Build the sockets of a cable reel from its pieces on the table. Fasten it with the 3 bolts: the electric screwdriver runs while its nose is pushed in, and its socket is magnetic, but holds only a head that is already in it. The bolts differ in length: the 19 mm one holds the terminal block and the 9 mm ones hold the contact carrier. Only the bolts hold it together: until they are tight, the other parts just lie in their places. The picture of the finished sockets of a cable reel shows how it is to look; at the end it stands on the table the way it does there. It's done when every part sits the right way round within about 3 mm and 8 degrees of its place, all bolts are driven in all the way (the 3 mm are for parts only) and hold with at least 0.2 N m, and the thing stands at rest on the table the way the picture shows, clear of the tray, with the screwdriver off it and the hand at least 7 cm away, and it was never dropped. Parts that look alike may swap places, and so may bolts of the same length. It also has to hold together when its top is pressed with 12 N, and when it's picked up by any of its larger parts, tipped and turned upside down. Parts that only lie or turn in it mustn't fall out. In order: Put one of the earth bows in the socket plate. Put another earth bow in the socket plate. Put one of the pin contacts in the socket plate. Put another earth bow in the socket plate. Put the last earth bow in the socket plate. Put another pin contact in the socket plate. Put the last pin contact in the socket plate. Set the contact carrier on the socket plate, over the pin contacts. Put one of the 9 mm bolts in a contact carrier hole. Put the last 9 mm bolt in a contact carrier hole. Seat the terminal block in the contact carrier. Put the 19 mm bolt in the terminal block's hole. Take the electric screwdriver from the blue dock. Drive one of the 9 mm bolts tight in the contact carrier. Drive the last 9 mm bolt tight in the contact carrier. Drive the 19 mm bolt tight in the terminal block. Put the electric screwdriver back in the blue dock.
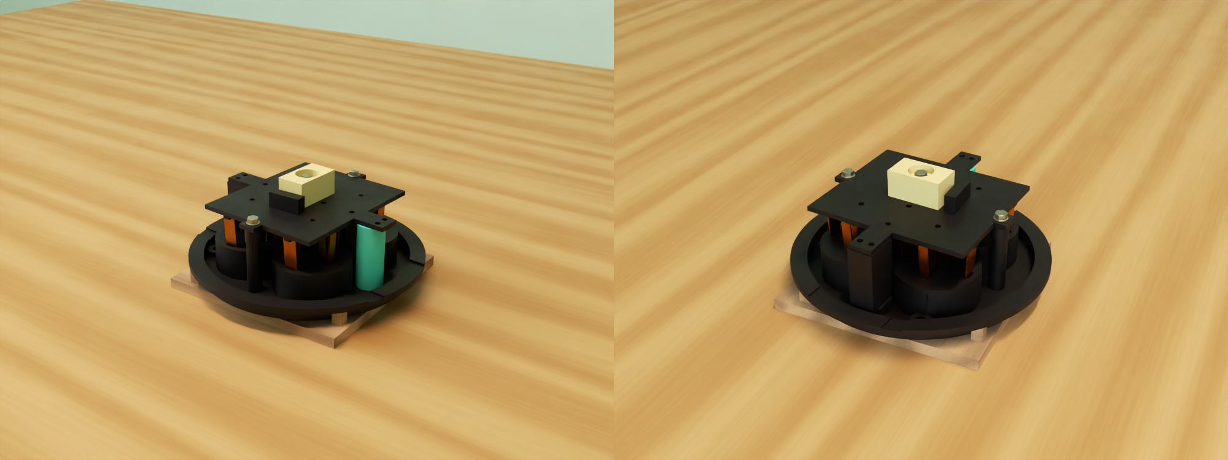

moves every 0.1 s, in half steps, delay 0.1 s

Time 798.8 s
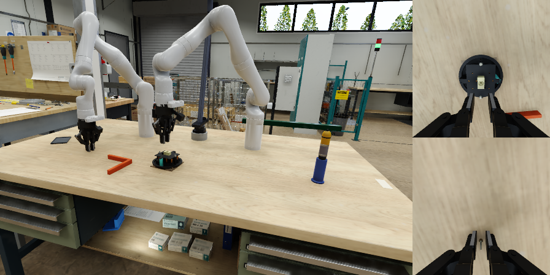C517 R360600516500600500452500412016e353452555 L459574481500600500452500412024e516448511

hold
hold
R500500500500500500485
hold
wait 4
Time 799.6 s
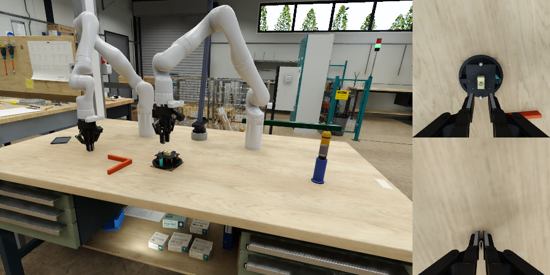C517 R359600516500600500452500412006e353452555 L459574481500600500452500412024e516448511

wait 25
L500500500500500500532
R500494500 L506498499
R500486500 L516494500
R502470499 L532488493
